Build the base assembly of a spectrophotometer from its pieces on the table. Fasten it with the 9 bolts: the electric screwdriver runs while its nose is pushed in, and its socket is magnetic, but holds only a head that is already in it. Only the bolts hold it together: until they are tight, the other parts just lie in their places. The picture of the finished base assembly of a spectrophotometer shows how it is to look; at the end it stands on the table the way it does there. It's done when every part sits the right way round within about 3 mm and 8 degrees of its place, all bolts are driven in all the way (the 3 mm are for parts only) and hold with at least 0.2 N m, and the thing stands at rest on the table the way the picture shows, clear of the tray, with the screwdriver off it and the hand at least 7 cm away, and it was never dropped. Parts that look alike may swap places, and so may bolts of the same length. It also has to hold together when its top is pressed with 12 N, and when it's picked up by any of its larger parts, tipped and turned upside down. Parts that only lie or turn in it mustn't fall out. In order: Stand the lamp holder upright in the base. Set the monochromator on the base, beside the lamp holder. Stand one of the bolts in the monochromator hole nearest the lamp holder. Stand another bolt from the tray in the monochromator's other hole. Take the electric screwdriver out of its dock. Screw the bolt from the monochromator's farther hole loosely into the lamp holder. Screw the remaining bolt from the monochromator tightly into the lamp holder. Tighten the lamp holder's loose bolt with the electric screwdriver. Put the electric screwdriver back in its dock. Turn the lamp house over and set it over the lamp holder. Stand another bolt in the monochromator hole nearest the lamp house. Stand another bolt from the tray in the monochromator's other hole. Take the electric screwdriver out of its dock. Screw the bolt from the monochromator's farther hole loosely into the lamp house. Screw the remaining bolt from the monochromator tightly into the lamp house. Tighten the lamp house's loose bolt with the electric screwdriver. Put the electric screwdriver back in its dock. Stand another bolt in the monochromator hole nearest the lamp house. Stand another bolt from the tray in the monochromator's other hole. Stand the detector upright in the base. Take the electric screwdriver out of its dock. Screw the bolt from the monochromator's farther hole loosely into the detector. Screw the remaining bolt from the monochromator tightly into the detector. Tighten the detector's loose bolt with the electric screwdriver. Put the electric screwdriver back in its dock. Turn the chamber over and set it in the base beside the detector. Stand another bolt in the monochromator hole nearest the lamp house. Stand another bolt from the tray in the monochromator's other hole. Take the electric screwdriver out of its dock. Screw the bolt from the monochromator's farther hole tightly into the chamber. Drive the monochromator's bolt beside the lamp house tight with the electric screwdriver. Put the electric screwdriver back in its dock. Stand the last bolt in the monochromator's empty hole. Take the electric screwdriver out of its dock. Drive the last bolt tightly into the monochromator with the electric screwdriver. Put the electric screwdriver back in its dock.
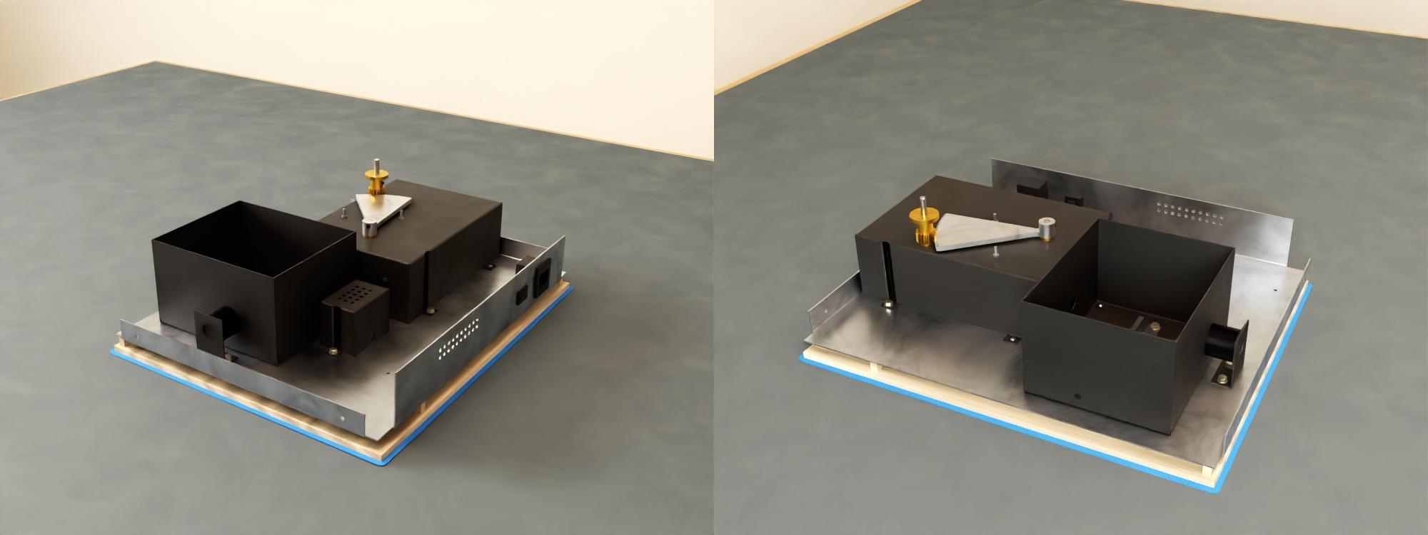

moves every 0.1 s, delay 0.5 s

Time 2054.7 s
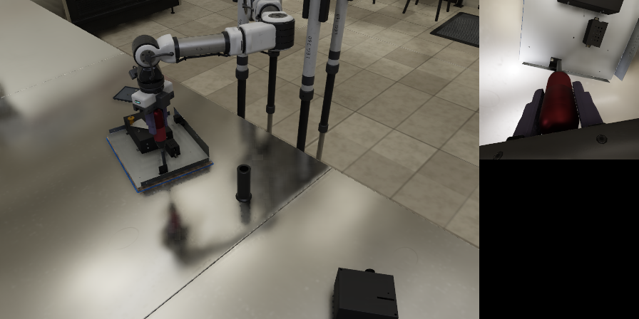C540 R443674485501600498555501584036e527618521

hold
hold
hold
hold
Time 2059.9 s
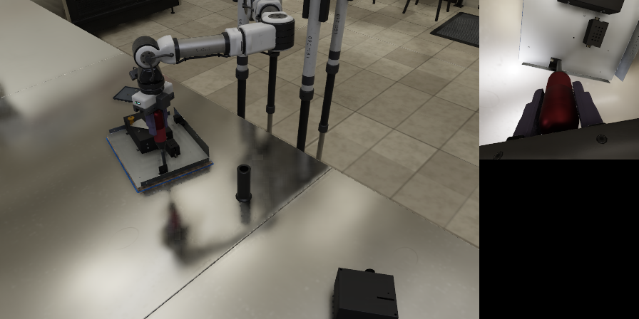C540 R443675485501600498555501584036e527618521

hold
hold
R500499500
hold
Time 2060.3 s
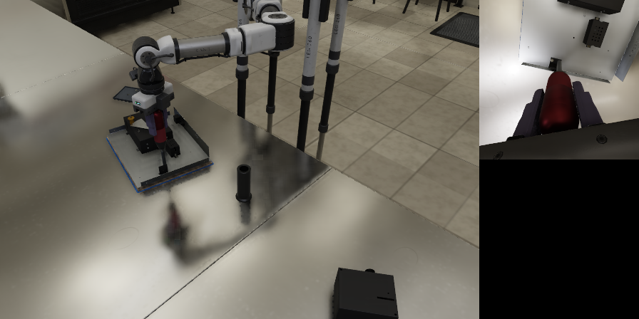C540 R443675485501600498555501584036e527618521

hold
hold
hold
hold
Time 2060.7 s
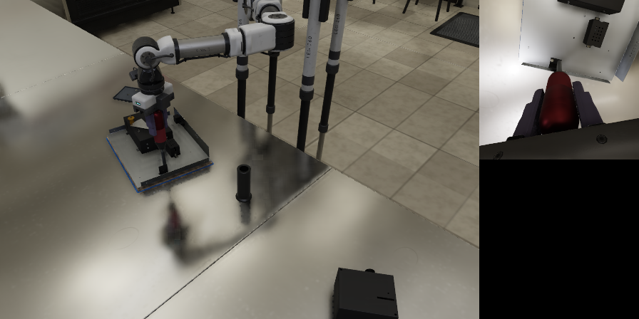C540 R443675485501600498555501584036e527618521

hold
R500499500
R500498500
hold
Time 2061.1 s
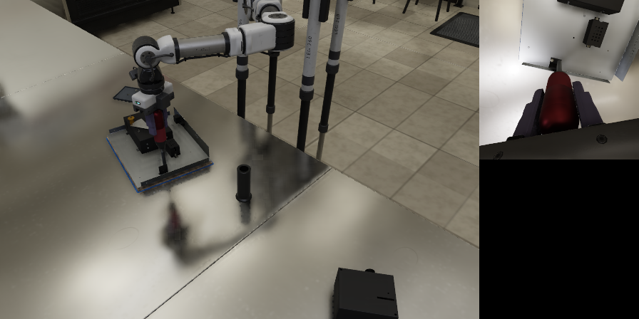C540 R443675485501600498555501584036e527618521

hold
hold
hold
hold
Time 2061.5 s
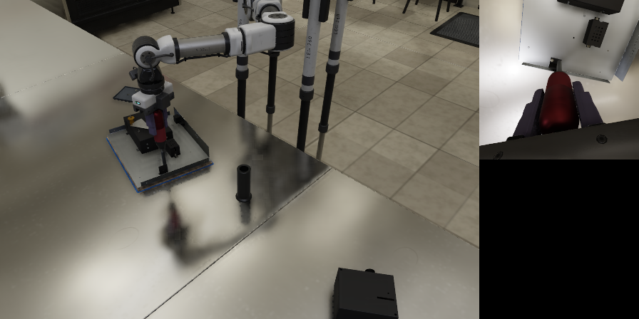C540 R443675485501600498555501584036e527618521

hold
hold
hold
hold
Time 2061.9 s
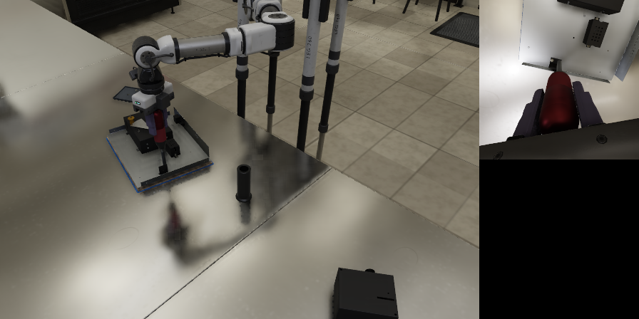C540 R443675485501600498555501584036e527618521

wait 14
R500499501
R500500501
hold
hold
hold
hold
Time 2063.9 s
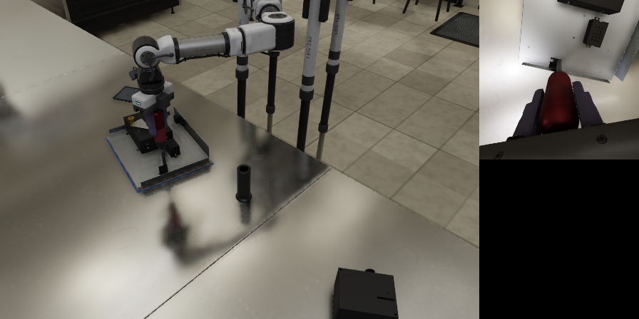C540 R443675485501600498555501584036e527618521

hold
R500500500
hold
hold
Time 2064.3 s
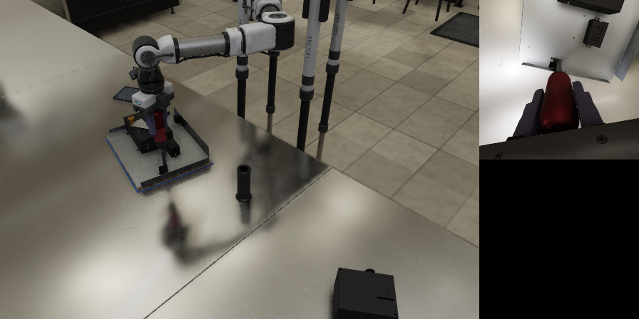C540 R443675486501600498555501584036e527618521

hold
hold
hold
hold
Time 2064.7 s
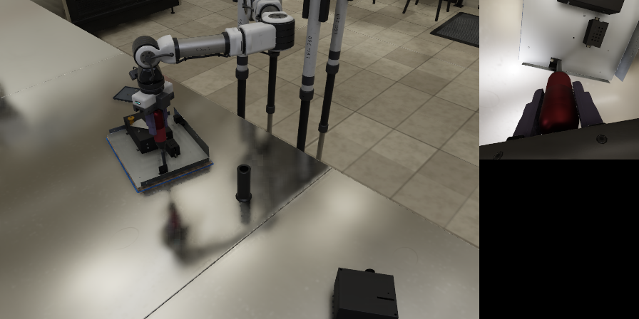C540 R443675485501600498555501584036e527618521

hold
hold
hold
hold
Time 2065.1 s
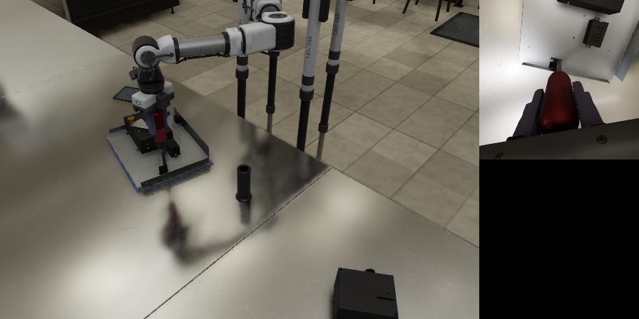C540 R443675485501600498555501584036e527618521

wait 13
R500501500
R500502500
R500504501
hold
R500503500
hold
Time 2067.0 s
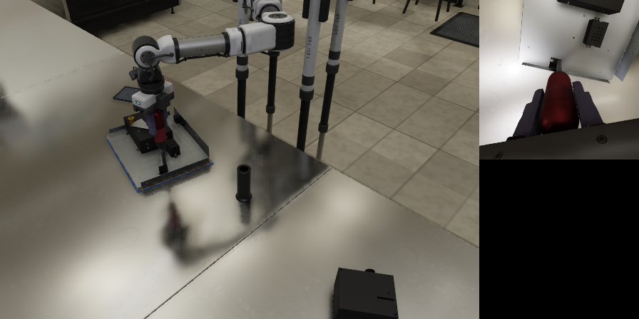C540 R443675485501600498555501584036e527618521

hold
hold
R500503500
hold
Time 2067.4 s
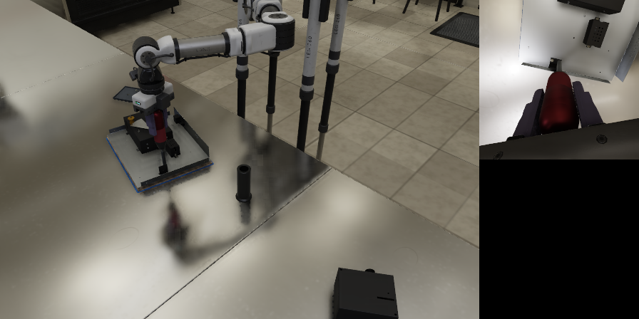C540 R443675486501600498555502584036e527618521

hold
hold
hold
R500503501
